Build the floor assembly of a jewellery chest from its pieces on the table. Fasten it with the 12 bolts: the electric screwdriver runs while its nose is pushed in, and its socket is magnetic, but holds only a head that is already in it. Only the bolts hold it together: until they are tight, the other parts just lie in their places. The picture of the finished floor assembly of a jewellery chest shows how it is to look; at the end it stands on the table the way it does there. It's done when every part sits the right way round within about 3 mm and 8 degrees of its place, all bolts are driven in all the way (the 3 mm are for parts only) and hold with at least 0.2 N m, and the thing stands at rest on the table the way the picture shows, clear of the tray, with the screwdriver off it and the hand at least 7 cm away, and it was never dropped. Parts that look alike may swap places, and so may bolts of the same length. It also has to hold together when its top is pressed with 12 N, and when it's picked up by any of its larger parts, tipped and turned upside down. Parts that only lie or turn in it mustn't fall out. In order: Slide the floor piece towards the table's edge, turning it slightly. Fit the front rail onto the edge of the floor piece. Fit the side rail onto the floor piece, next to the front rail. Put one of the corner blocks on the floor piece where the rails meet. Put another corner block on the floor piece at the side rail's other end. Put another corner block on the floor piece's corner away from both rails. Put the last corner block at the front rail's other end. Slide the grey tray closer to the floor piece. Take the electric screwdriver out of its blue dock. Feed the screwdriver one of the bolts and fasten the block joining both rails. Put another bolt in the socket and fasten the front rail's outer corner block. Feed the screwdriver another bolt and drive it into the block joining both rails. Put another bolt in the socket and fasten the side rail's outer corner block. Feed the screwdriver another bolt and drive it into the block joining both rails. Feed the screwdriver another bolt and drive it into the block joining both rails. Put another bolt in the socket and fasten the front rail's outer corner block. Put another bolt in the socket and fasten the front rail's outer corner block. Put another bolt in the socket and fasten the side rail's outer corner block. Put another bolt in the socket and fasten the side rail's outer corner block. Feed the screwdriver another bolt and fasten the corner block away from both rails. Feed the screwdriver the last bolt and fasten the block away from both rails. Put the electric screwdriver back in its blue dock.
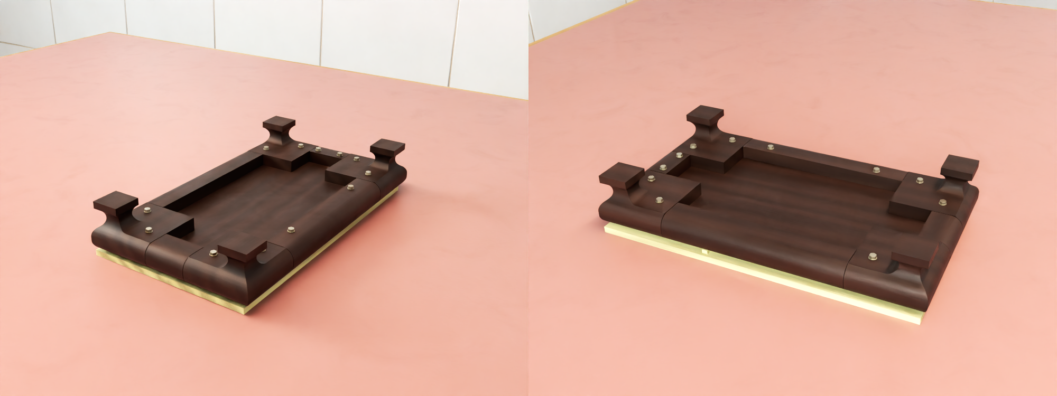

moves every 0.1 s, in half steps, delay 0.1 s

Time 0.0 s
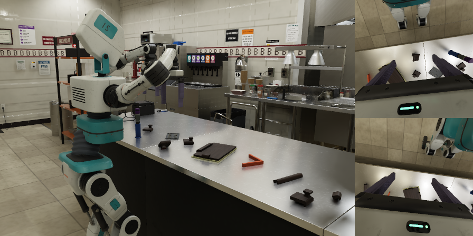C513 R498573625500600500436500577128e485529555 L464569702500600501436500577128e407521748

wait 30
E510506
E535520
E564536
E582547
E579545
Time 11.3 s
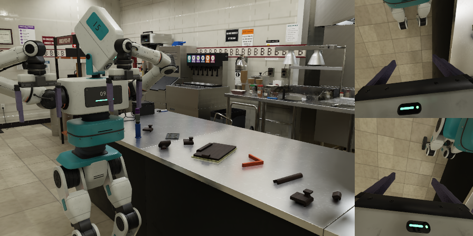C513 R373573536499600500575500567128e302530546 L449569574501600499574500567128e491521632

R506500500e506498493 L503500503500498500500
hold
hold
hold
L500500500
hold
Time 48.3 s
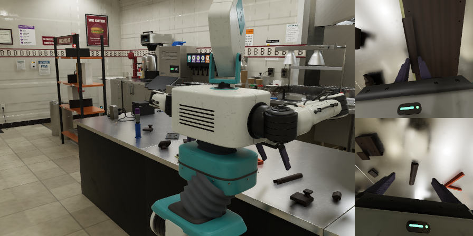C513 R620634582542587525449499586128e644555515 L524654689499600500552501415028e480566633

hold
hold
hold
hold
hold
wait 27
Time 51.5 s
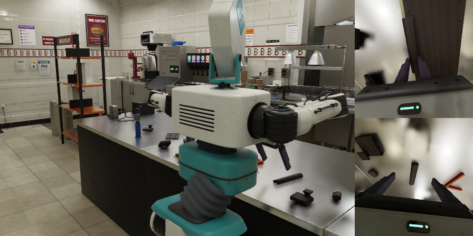C513 R620634582542587525449499586128e644555515 L523654689499600501550501413028e478566632

hold
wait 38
R503504501500500500460 L501500497497502499520
R506510504500500500460
R510520507499500498460
R513528509
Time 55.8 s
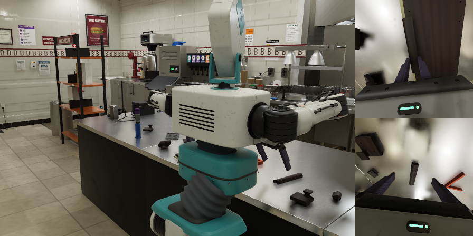C513 R621635582542587525449500586128e644555515 L523654689499600501550501413028e478566632

R516534510500500500460 L499498498
R520540511500500500460 L498496501
R521542512500500500467 L501490502
R521542512 L501480502
R519540513 L498472501
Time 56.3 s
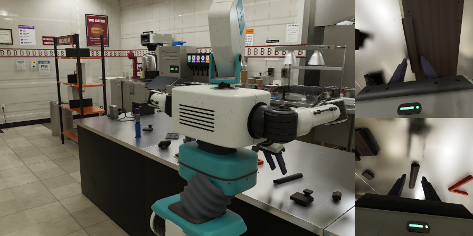C513 R625645585543587525449501586054e644561515 L523652689500600500549500413048e478565632

R517538512 L497464499
R514534511 L500462500
R513528509 L500468500
R510522508 L500478500
R507514506
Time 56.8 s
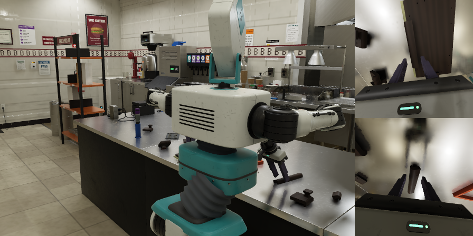C513 R630655588543587524449501586054e643567516 L523644689500600500549500413048e476563631

R505508502
hold
hold
R500500500502500499460
R500500500502500499460
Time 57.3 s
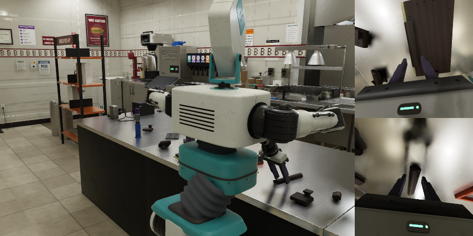C513 R631657589543587525449500586054e643568516 L523642689500600500549500413048e476563631

R499500498500500500460
R500500500500500500460
R498500501500500500490
R498500501500500500490
R500500500500500500490
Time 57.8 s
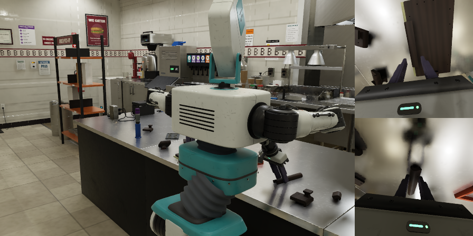C513 R631657589543587525449500586032e643568516 L523642689500600500549500413048e476563631

hold
hold
R500500500
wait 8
R500492500
R502484499
R502472499
R500464500
R499458503
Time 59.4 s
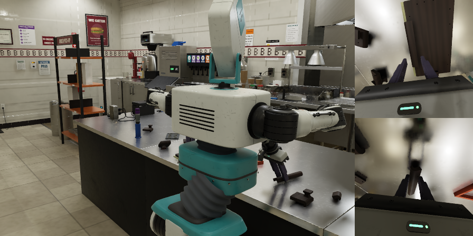C513 R631653589543587525449500586032e643566516 L523642689500600500549500413048e476563631

R500460500
R502464499
R502474499
R500484500
R500494500
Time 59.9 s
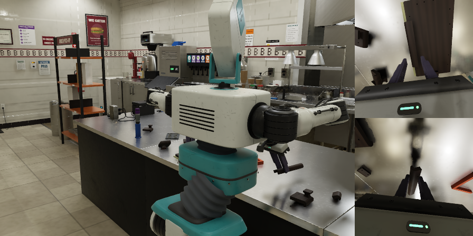C513 R631644589543587525449500586032e645560514 L523642689500600500549500413048e476563631

hold
hold
hold
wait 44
R491496504499496503500 L507496492498496501500
R476492511500488509500 L518488481498488501500
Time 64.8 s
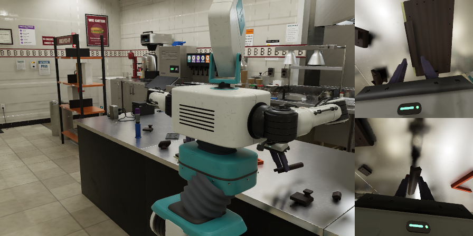C513 R631643589543587525449500586032e645560514 L523642689499600499550500413048e476563631

R460484518501480513500 L531478466496480502500
R447476524501472517500 L540470453493474503500
R434472530502466523500 L549464443491470504500
R426470531501462526500 L554462436491464504500
R422468531501462526500 L557460432491462504500e519484507
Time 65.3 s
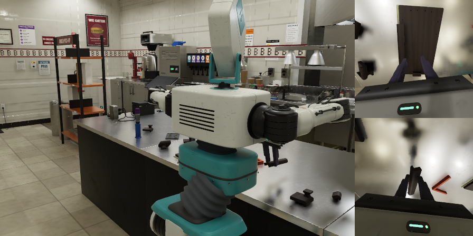C513 R617637595521592534430490571027e646558513 L534635677498600494568497427048e477562632

R420466532503462525490 L560460433491462504500
R422466531503460527490 L560462433491462504500
R423466528502460528490 L558462434489462505500
R422464527501460526500 L558458434489462505500
R422466527503460525500 L557460432491462504500
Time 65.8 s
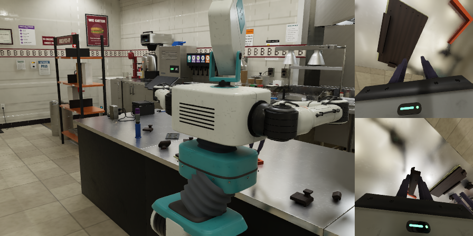C513 R595628603484592536414469541028e645559514 L550624658497599485590496457048e484559634

R424468526503462525500 L560460433491462504500e531482506
R433468526502466523500e472532530 L561458435491464504500
R446474522502472519500 L558460439491464504500e537484503
R458480515502478514500 L556466439491464504500
R475484507501486508500 L549474447492470501500
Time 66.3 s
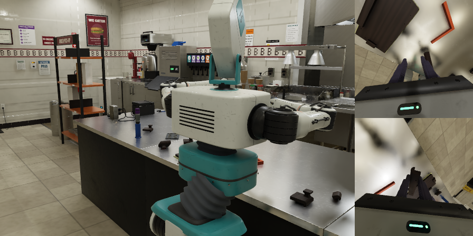C513 R577620610455585527414451513027e638567522 L566613640500597477600498491048e493555636

R490494502 L535490456494478501500
L522504470495484502500
L514512483
L506510493
L501504497499500498500
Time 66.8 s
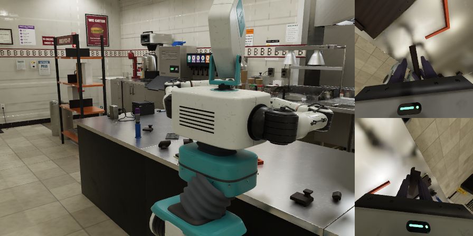C513 R575618611452584525415449509027e636568524 L573612631502596473600499506048e498554636

L500502500
hold
hold
hold
hold
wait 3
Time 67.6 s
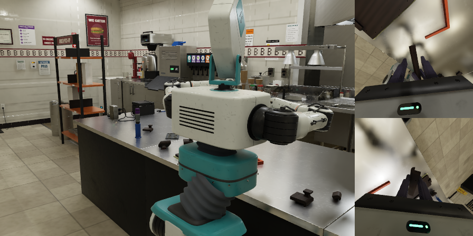C513 R575618611452584525415449509027e636568523 L573612631503596473600499506048e498554636

hold
hold
hold
hold
hold
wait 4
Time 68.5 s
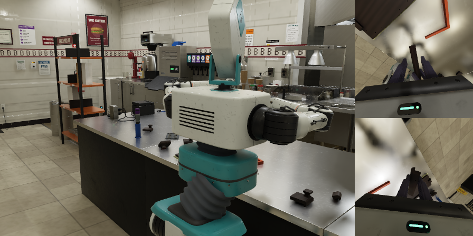C513 R575618611452584525415449509027e636568524 L573612631503596473600499506048e498554636

hold
hold
hold
hold
hold
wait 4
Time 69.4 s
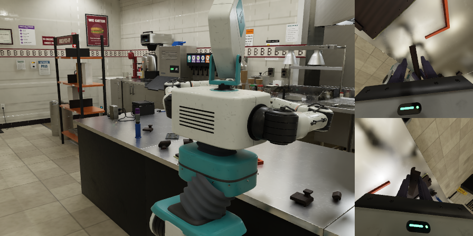C513 R575618611452584525415449509027e636568524 L573612631503596473600499506048e498554636

hold
hold
hold
hold
hold
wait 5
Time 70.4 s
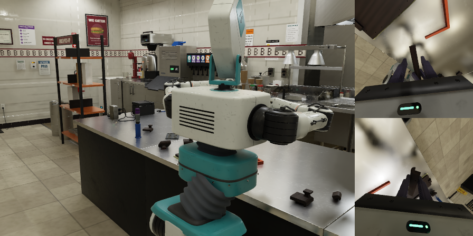C513 R575618611452584525415449509027e636568524 L573612631503596473600499506048e498554636

hold
hold
R500498500501500502500
hold
R500500500
hold
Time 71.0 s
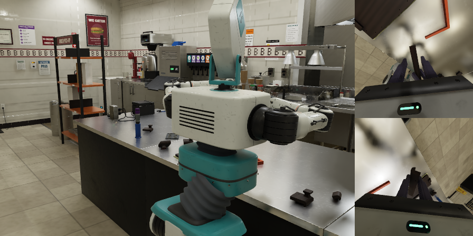C513 R575618611452584526415448509027e636568523 L573612631503596473600499506048e498554636

hold
hold
hold
hold
hold
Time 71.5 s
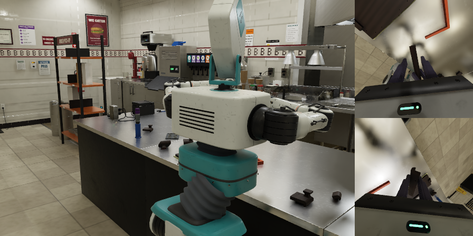C513 R575618611452584526415448509027e636568523 L573612631503596473600499506048e498554636

hold
hold
hold
hold
hold
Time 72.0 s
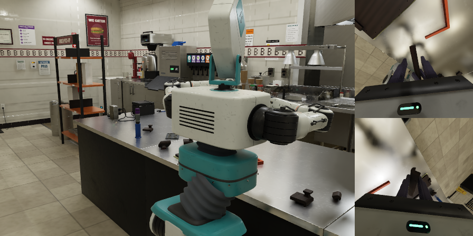C513 R575618611452584526415448509027e636568523 L573612631503596473600499506048e498554636

hold
hold
hold
hold
hold
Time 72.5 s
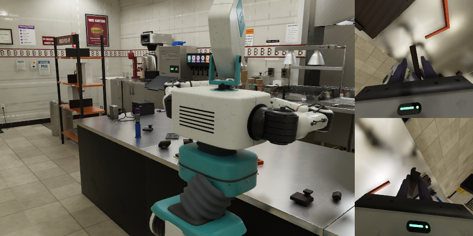C513 R575618611452584526415448509027e636568523 L573612631503596473600499506048e498554636

hold
hold
hold
hold
hold
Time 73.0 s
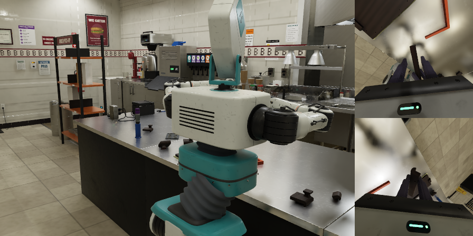C513 R575618611452584526415448509026e636568523 L573612631503596473600499506048e498554636

hold
hold
hold
hold
hold
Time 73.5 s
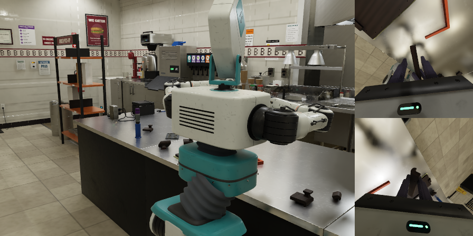C513 R575618611452584526415448509026e636568523 L573612631503596473600499506048e498554636

hold
hold
hold
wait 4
R500500500500498496500 L503496497500500504500
R502500499501496488500 L507490490497502512500
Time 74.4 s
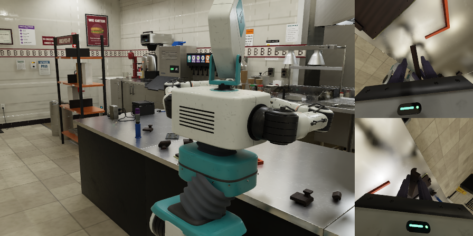C513 R575618611452584526415448509026e636568523 L573612631503596473600499506048e498554636

R502500499502494479500 L512484483494504520500
R502500499504490470500 L518480477493504527500
R503502501504488465500 L518480472492504530500
R503502501503488463500 L514488474495504527500
R502500499503490468500 L509500481495504518500e550486488
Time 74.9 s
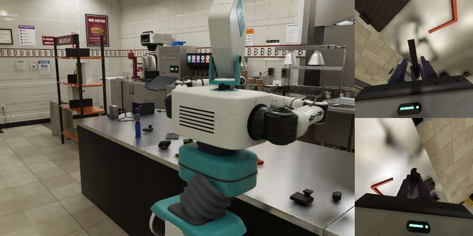C513 R575619610469592525405468501026e632561527 L577608626483593467598519503048e515551635

R500498500502492475500 L501508487497502508500
R500500500502494486500 L499508492
L498506496501500502500
R502500499
R503500501500500500500 L502500499500500500500
